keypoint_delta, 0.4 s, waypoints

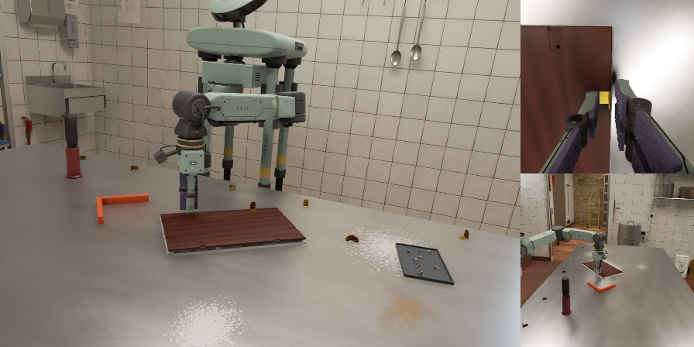R -150 365 900, 0 100 1, -32 -1 95, 16. Base. Camera 403, 2 29 96, 100 -8 0

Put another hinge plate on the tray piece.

R503482501500500495497500503 B500500500
